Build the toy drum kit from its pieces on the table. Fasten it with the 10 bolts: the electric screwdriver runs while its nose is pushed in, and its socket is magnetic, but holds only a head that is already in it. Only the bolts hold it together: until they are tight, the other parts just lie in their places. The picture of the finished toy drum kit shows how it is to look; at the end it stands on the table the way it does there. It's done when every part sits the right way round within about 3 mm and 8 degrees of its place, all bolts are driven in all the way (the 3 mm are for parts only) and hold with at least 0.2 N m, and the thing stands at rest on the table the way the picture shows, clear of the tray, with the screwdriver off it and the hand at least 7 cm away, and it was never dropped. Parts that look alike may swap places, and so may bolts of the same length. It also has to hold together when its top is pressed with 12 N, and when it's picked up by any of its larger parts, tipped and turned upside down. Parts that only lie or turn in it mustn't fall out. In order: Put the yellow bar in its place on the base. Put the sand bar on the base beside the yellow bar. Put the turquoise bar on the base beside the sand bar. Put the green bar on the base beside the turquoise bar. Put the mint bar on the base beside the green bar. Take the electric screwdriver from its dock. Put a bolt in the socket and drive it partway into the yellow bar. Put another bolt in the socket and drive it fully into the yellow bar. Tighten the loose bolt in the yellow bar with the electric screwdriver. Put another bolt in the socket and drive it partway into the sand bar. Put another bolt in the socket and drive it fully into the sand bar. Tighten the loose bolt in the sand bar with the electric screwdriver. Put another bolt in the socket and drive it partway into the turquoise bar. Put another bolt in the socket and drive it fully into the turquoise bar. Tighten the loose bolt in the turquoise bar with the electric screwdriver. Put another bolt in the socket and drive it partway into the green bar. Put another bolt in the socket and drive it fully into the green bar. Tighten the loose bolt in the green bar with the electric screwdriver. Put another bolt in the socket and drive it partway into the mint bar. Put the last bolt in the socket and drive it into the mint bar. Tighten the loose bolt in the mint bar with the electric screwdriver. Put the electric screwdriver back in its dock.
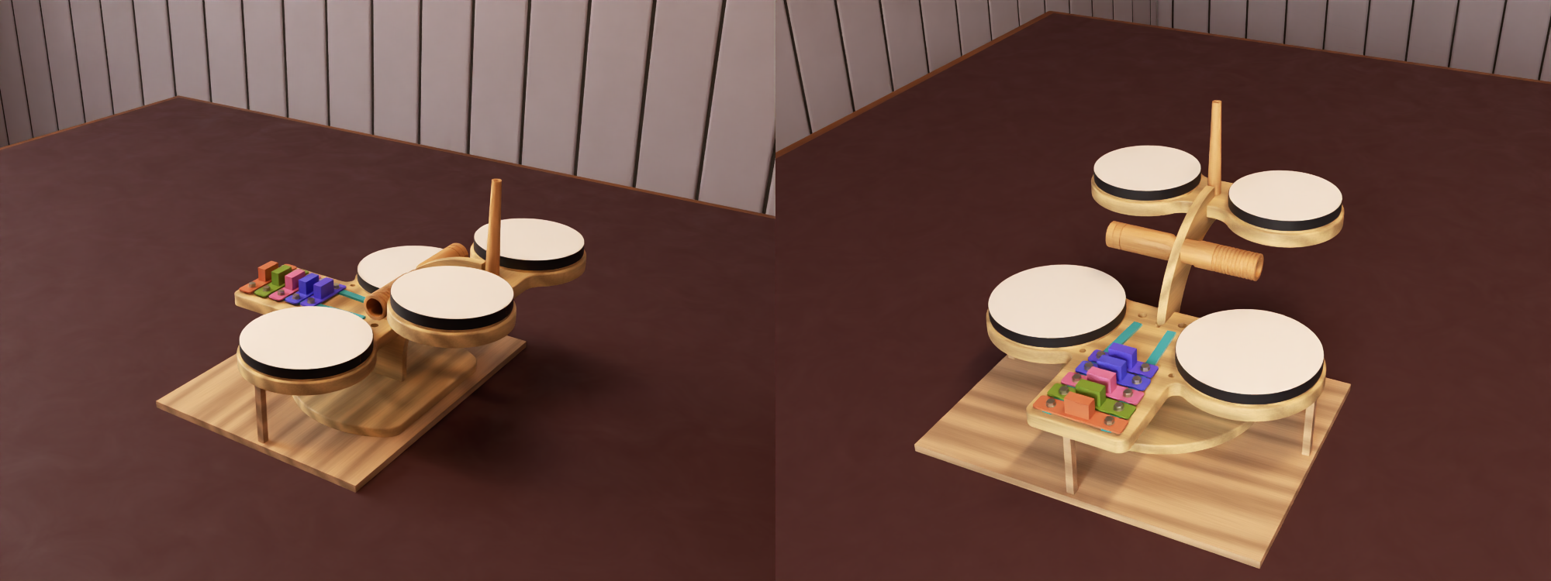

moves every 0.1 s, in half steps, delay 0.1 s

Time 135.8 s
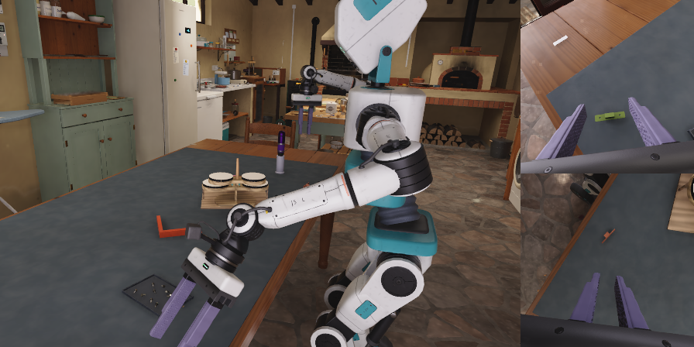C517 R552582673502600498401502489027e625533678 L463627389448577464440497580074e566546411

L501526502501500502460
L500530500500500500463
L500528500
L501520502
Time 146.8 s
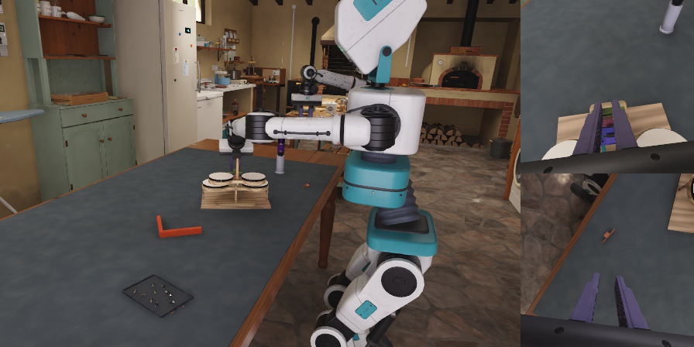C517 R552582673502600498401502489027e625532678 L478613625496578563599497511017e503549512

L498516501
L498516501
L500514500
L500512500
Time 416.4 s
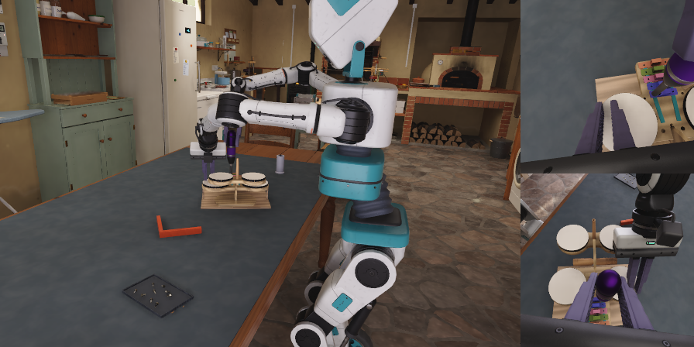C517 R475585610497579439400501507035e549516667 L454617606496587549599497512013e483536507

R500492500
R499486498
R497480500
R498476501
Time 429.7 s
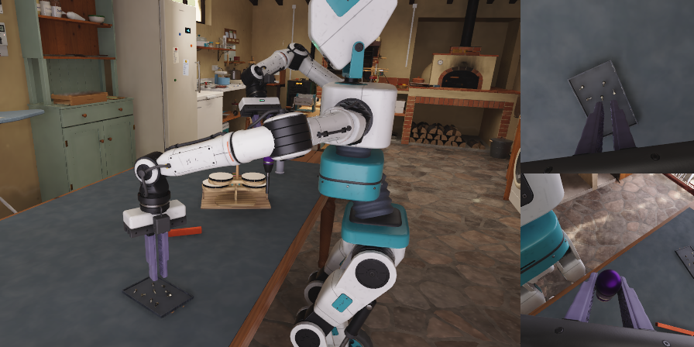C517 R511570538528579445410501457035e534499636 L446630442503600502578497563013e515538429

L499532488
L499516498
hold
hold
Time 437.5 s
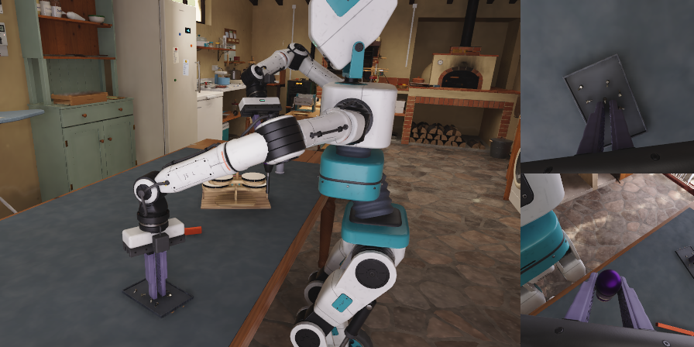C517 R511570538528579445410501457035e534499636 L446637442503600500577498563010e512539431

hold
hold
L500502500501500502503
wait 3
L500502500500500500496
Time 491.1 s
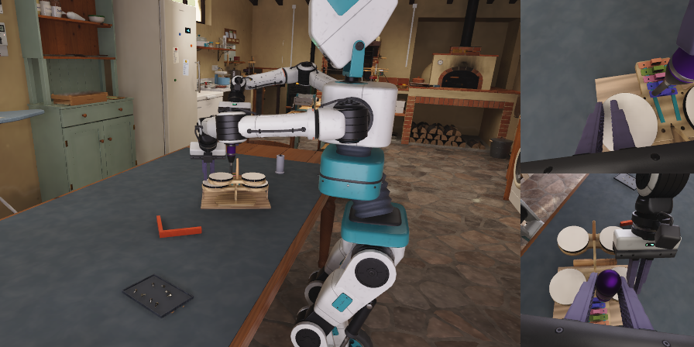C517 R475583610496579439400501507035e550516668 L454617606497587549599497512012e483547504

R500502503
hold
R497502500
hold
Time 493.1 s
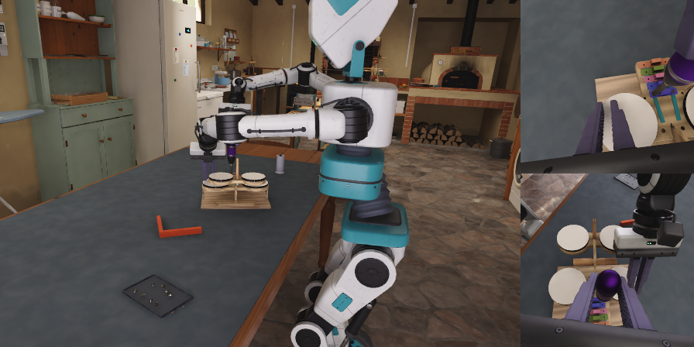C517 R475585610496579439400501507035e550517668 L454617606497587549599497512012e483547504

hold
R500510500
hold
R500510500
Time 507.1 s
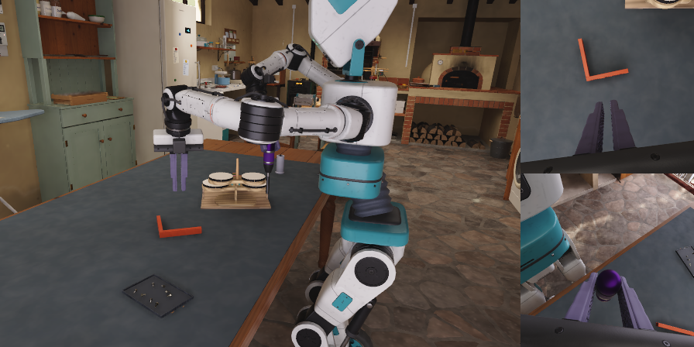C517 R511571538528579445410502457035e532500637 L446595500498599516596497529013e504533438

L494538400490496497500
L492540402490496497500
L494548405490496497500
L494554408490496497500
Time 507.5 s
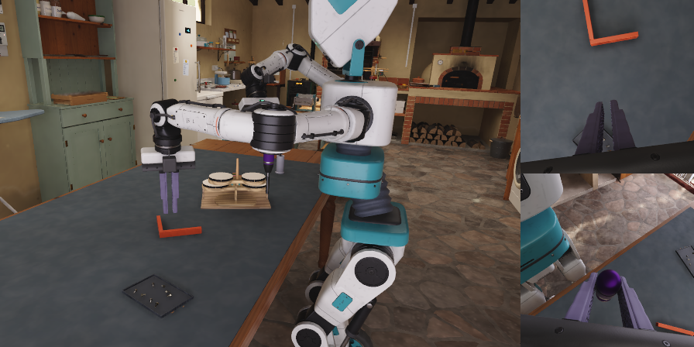C517 R511570538528579445410502457035e532500637 L445604478500600510595497532013e510536433

L495558412492496499500
L494562415492496499500
L494568418492496499500e506508495
Re503504500 L495572422492496499497
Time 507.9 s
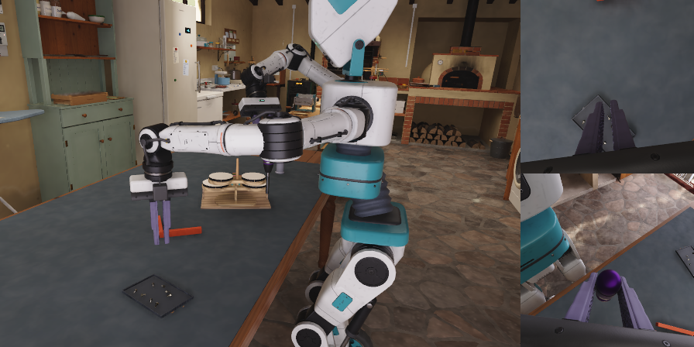C517 R511570538528579445410502457035e533500637 L444616462502600505594497535013e512539431

L496568431492496499507e498512501
L496560441
L494544462496498501500
R501500502 L500540483
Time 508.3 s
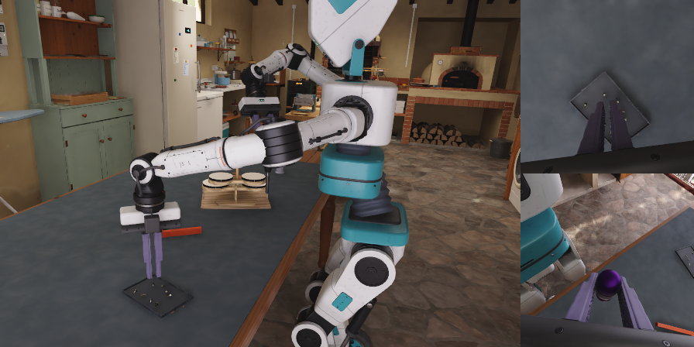C517 R511570538528579445410502457035e532500637 L443631447503600500593497537010e511542431

L499522498
L500508500
hold
hold
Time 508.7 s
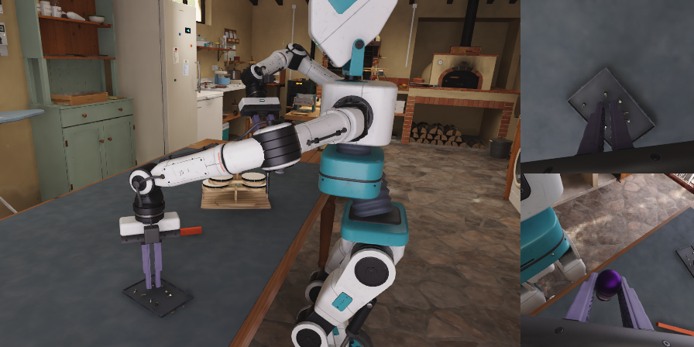C517 R511570538528579445410502457035e533500637 L443634446503600499593498537010e511543432

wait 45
L500500503
L498504507
L496508511502502499500
L496510508
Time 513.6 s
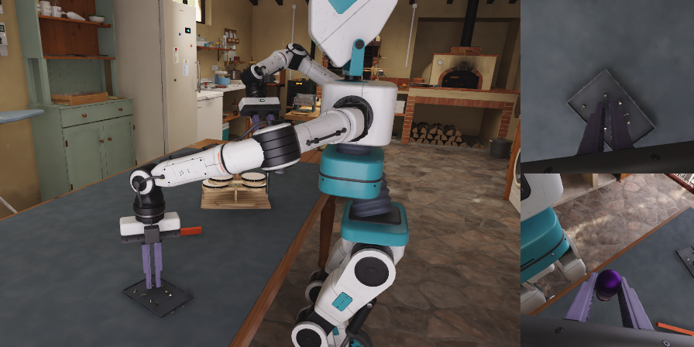C517 R511570538528579445410502457035e533500637 L442635448503600500593497537010e510543433

L498508504
L500508500
L500508500
L500508500
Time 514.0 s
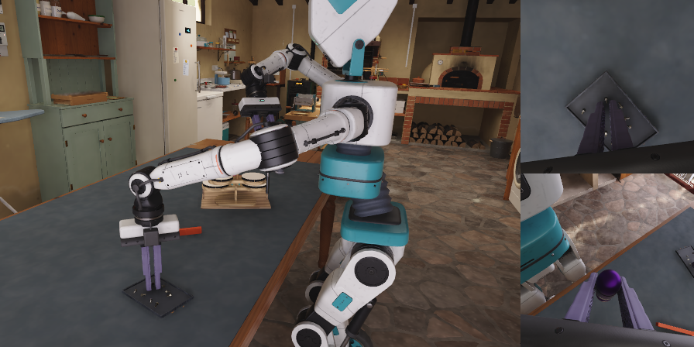C517 R511570538528579445410502457035e533500637 L442637448503600500593497537010e509544433

L502506499
hold
hold
hold
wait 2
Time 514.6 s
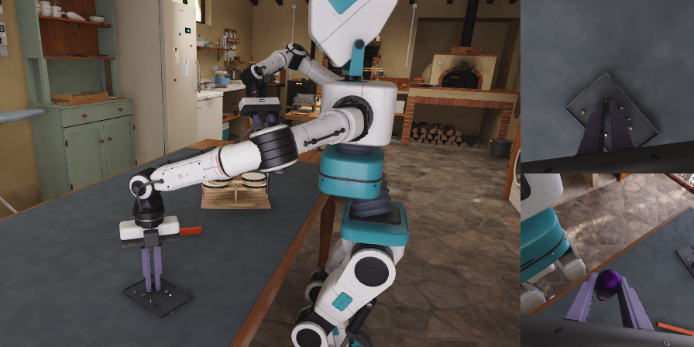C517 R511570538528579445410502457035e533500637 L442637448503600500593498537010e509544433

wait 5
L502502499500500500503
L502502499500500500503
L502502499500500500503
L499502498500500500494
hold
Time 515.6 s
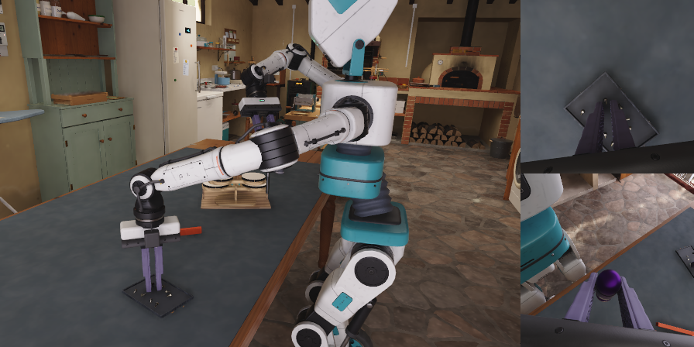C517 R511570538528579445410502457035e533500637 L442637448502600500593498537004e510544433

hold
L500502500500500500495
hold
L501502502
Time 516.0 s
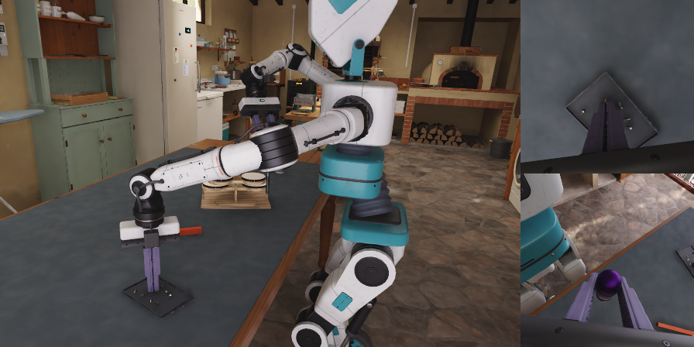C517 R511570538528579445410502457035e533500637 L442637448503600500593498537002e509544433

hold
hold
hold
hold
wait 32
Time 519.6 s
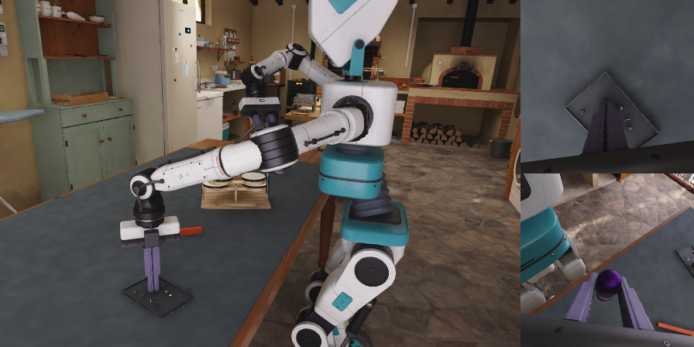C517 R511570538528579445410502457035e533500637 L442637448503600500593498537002e509544433

hold
hold
hold
hold
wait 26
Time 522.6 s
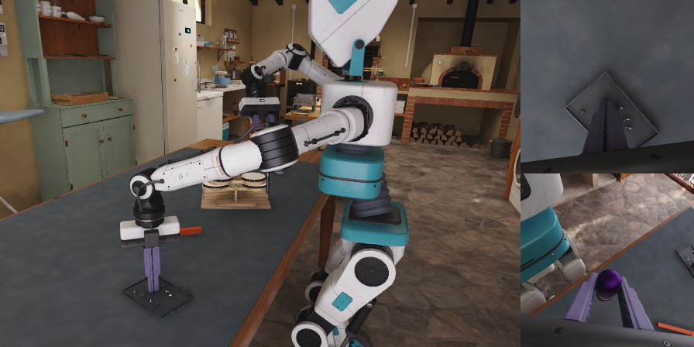C517 R511570538528579445410502457035e533500637 L442637448503600500593498537002e509544433

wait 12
R499498498500504500500 L500496500
R497498500500514500500 L500484500
R497498500500520500500 L507474512506504501500
R498498501500522500500 L521470539515514504500
R498498501500518500500 L536474563525524507500
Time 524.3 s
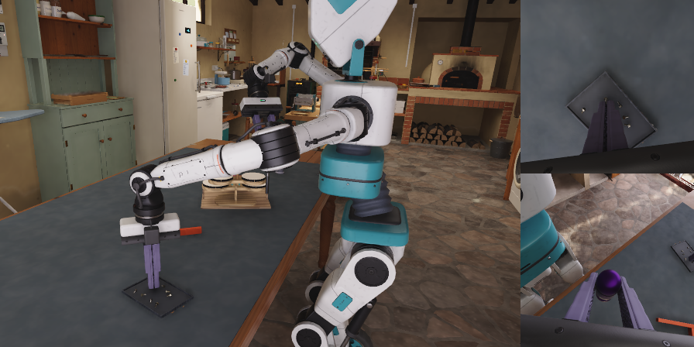C517 R511570538522579442406502467035e535497638 L443634450502600503594497534002e513543430

R500498500500510500500 L549482583533530508500
R500498500 L559486596538534507500
L562486601540536503500
L564484600542538499500
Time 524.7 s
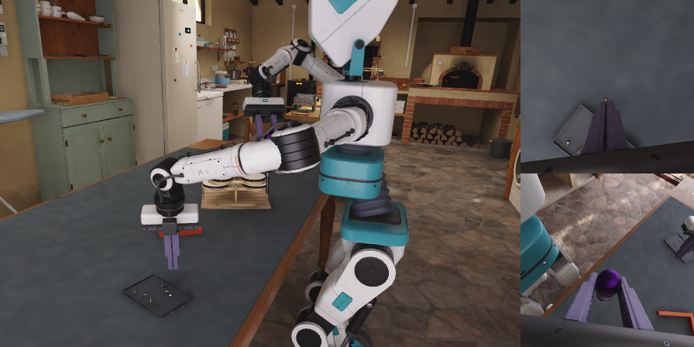C517 R511570538518579441404502473035e537495639 L454630468500597526599497511002e522542424

L565484598542538499500
L565484598542536496500
L569482596541536492500
L571482597540538490500e477508512
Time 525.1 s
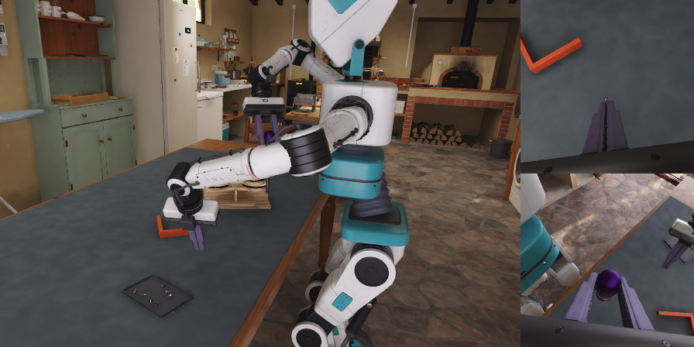C517 R511570538518579441404502473035e537495639 L468626489512584552598497482002e523543424

L570482595539536489500
L569482593537536485500
L573484588536536481500
L571482587535536479500
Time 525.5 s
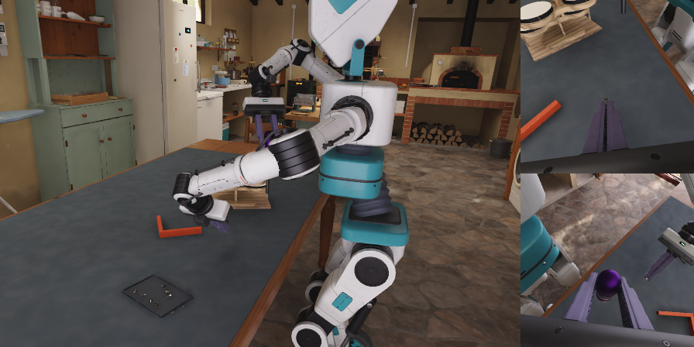C517 R511570538518579441404502473035e537495639 L484623509537565567589497454002e515548429

L570480585533536478500
L570480585531536477500e442540560
L567482580528534477500
L558482569523528481500
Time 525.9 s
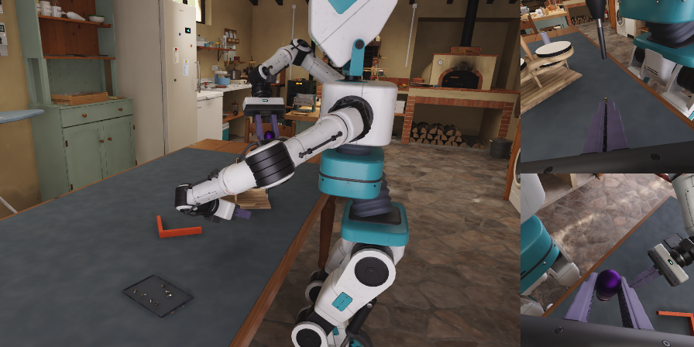C517 R511570538518579441404502473035e537496639 L499619528564540566573497431002e503557442

L548484552515518487500e485538536
L536486535507508492500
L528490524
L519492516
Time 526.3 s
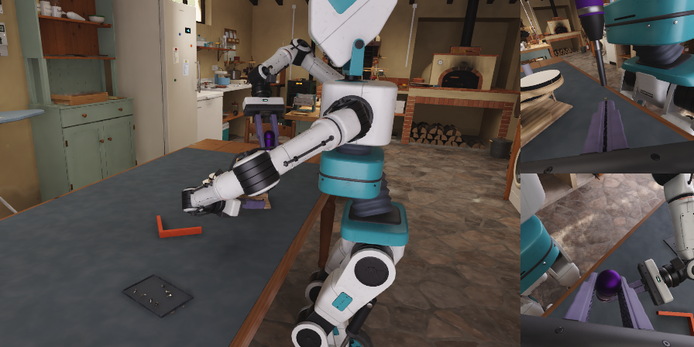C517 R511570538518579441404502473035e537495639 L508616538575527561564498423002e501562447

hold
hold
hold
hold
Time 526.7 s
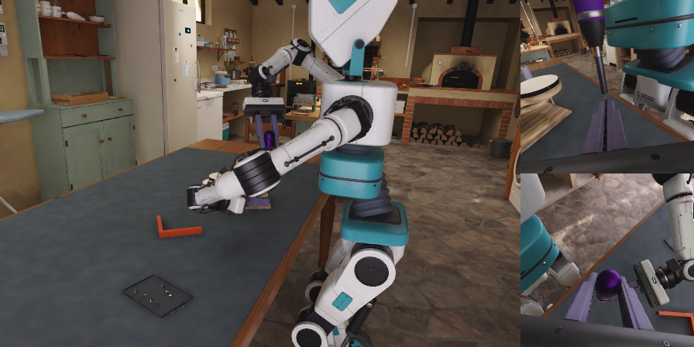C517 R511570538518579441404502473035e537495639 L510615539574527561564498423002e501562446

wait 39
R500500500
R501504502
R501508502
R500508500
R500506500
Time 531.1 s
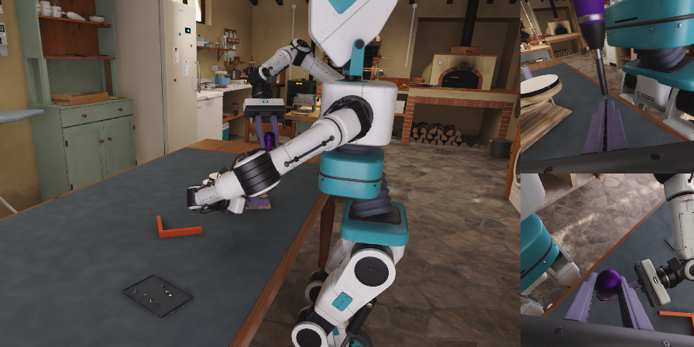C517 R511572538518579441404502473035e536496639 L510615539574527561564498423002e501562446

R500504500 L500498500
R498502501
hold
R500500500
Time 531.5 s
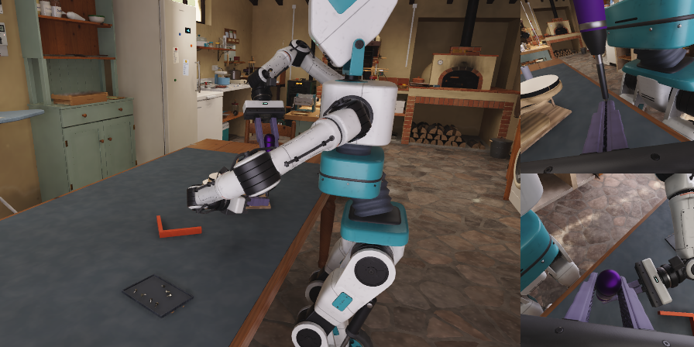C517 R511573538518579441404502473035e536496639 L510615540574527561564498423002e501562446

R502500499500498500500
hold
R503498500498496501500
R502498503498492501500
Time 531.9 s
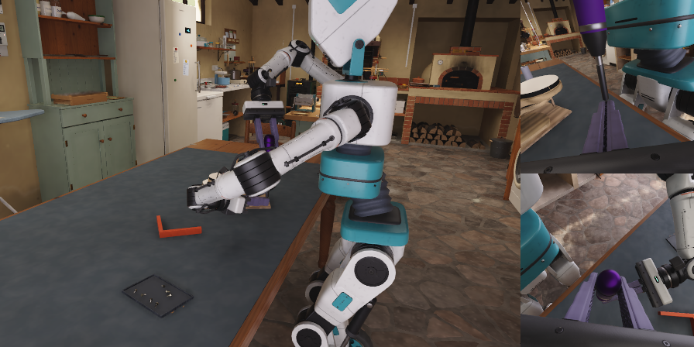C517 R511573538519579442404502472035e535497639 L510615539575527561564498423002e501562446

R501500504499490498500
R498500501499490498500
R499500498500490500500
R500498497500498500500
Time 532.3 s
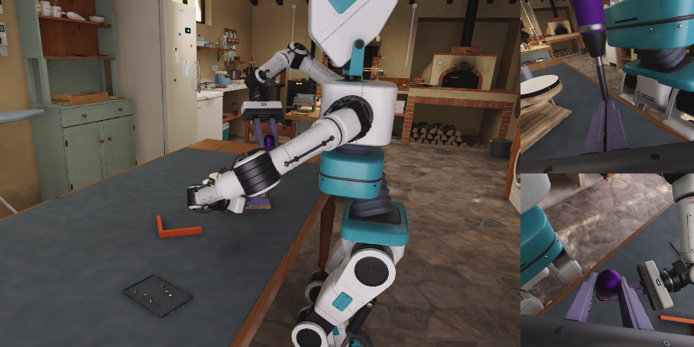C517 R511574538523578442406502466035e534499639 L510615540574527561564498423001e501562446

R500498497500508500500
R502498499498514501500
R501498502498518501500
R498498501499516498500
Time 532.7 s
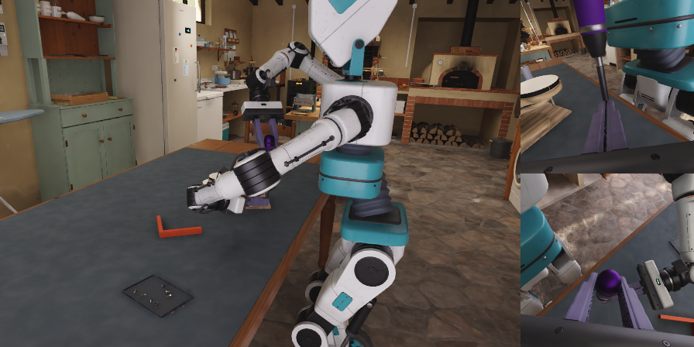C517 R511574538519579441404501471035e536496639 L510615539575527561564498423001e501562446

R496498501499510498500
R497500500500502500500
R502498499500494500500
R502498499500490500500
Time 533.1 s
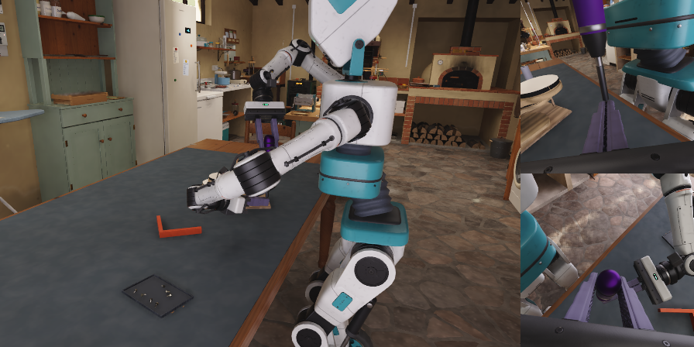C517 R511574538516579441403502476035e536496639 L510615539574527561564498423002e501562446

R503500500498490501500
hold
R500498500
hold
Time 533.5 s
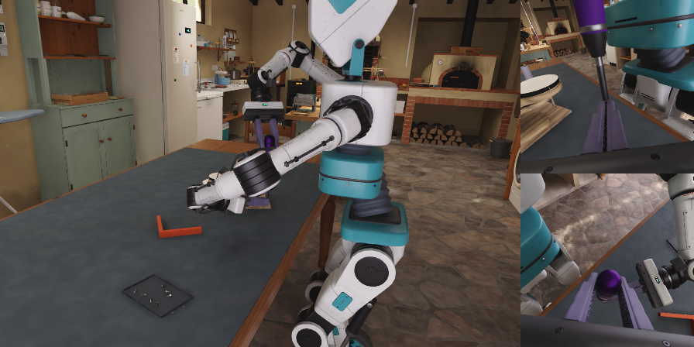C517 R511574538519579441404501471035e535497639 L510615539574527561564498423002e501562446

hold
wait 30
L501502502500500500515
L501502502500500500511
hold
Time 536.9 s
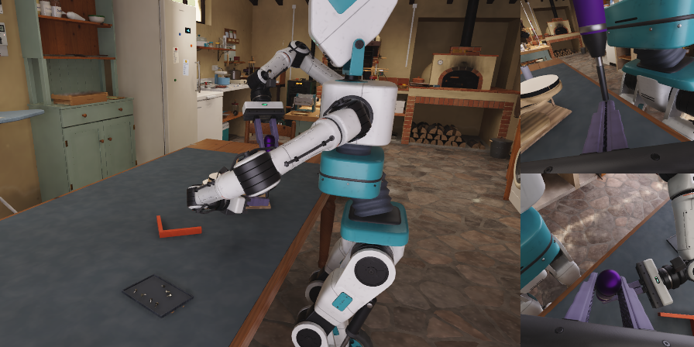C517 R511574538519579442404502471035e535497639 L510615540575527561564498423005e501562446

hold
R501496502 L499500498
R500486503 L491502492
R498472507 L482500486
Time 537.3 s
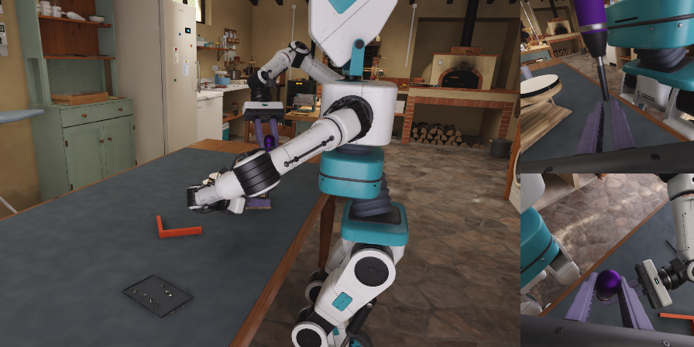C517 R511574538519579441404501471035e535497639 L510615540575527561564498423013e501562446

R488458531500504500500 L476480491494500499500
R480452560500508500500 L471454504488498501500
R471452581500510500500 L471428519484496502500
R468460591500512500500 L474412529480496500500
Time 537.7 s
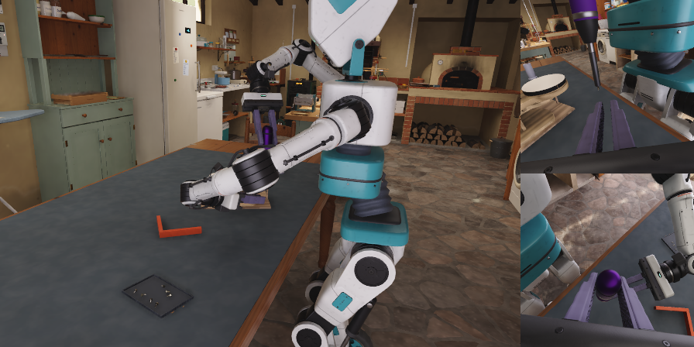C517 R508564547516579440403501475035e542495647 L504609539574531560565494424013e500557446

R464470596500514500500 L473408535477494499500e478448511
R462482600500514500500 L474412539476492501500
R463492602500514500500 L470416544475492503500
R463502602500514500500 L465420551472490503500
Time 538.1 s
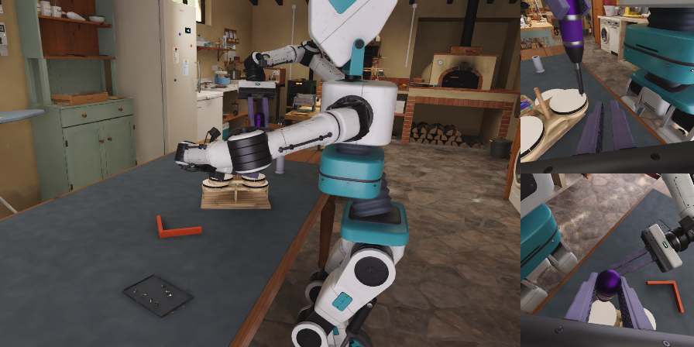C517 R500559568510579439401501485035e551498659 L498589547570542557569481430013e495546450

R463510602500514500500 L460428557471486504500
R462516603500514500500 L454438562468482507500e468436558
R462524600500514500500 L448452571466478511500
R464536596502514499500 L441468578465474513500
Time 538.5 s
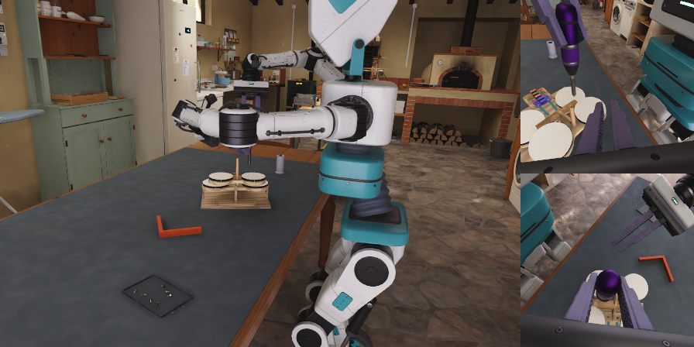C517 R492562591504578438400501496035e557503668 L489573559562558553577469444013e488533463

R465548591502514499500 L437488584467470517500
R467552584500512500500 L433504584470466520500e489442586
R476548568500508500500 L433522584475464523500
R483542547501506502500 L435538580481466524500
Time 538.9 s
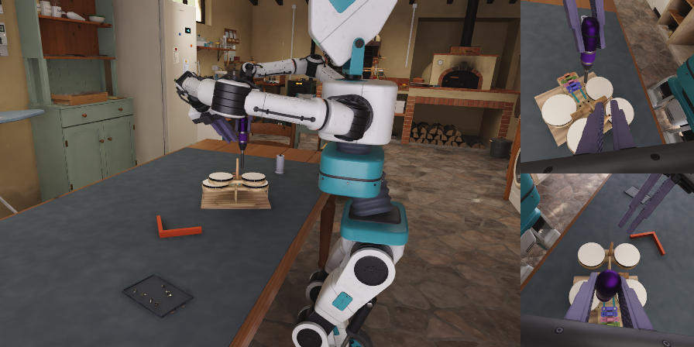C517 R485573610499578438400502505035e558511672 L475572578542577548591469471013e484521482

R489534523501504502500 L441558571487468522500
R498526504 L449574562493472520500
R500514500 L456584555497476520500e497510547
R500502500 L460592550499478518500
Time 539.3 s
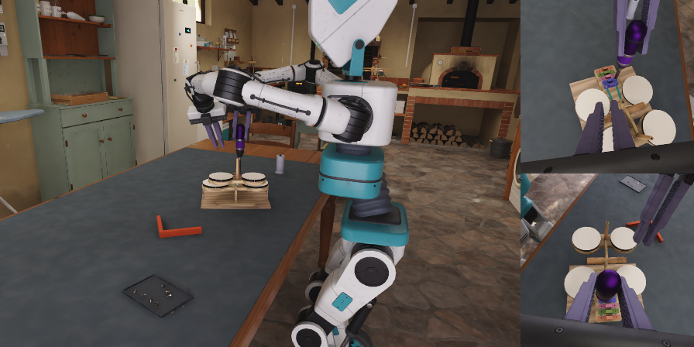C517 R483579614497578438400501507035e558514673 L465582592521586546598480492013e484520493

L465596543500480517500
L469598538502484513500
L473590530504486512500
L479580525503490510500e502528533
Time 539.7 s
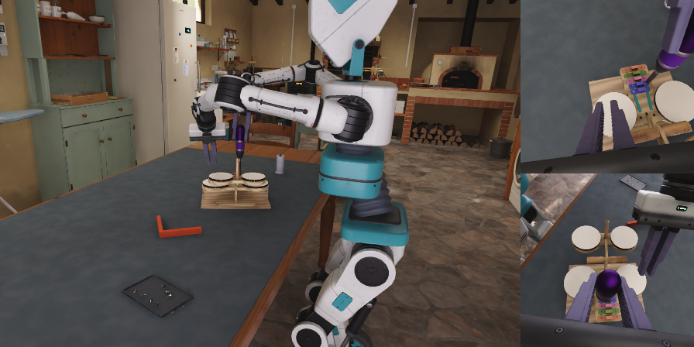C517 R483580614497579438400501507035e558514673 L456604603503588548599493507013e483528504

Re500492497 L489558516500494507500
L496540505
L499524498
L502516499
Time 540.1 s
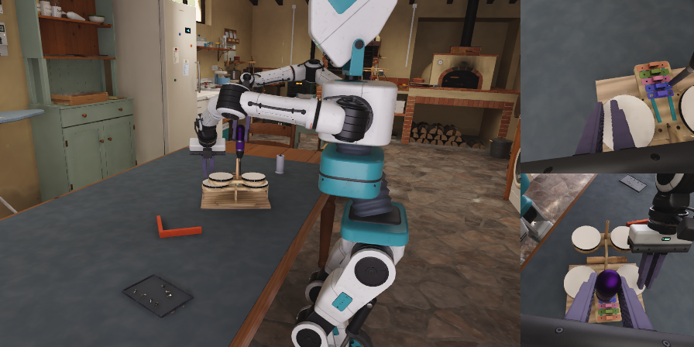C517 R483580614497578438400501507035e558513672 L454616606497588548599497511013e484532509

L502510499
L502510499
L502510499
L500510500
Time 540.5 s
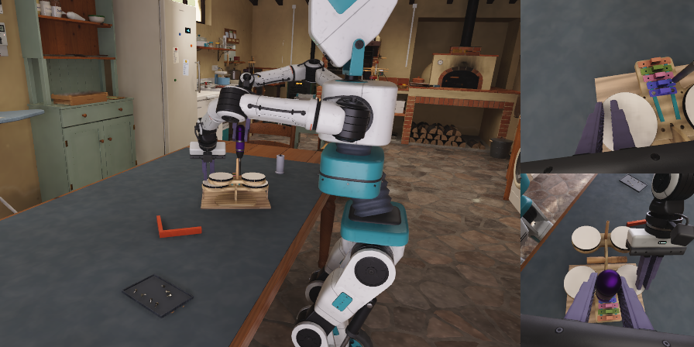C517 R483580614497579438400501507035e558513672 L454617606497587548599497511012e484533509

hold
hold
hold
hold
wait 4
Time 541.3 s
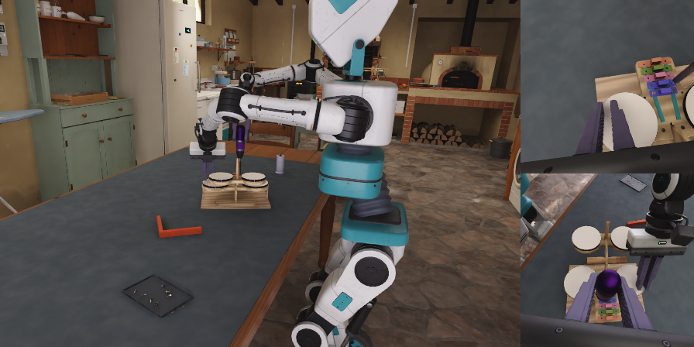C517 R483580614497579438400501507035e558513672 L454617606497587549599497511012e484533509

hold
hold
hold
hold
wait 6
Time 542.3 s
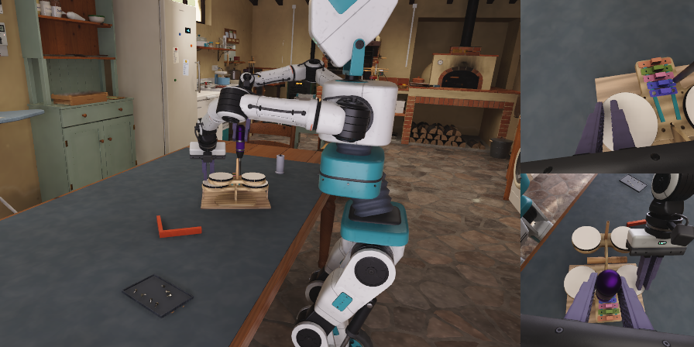C517 R483580614497579438400501507035e558513672 L454617606497587549599497511012e484533509

hold
hold
hold
hold
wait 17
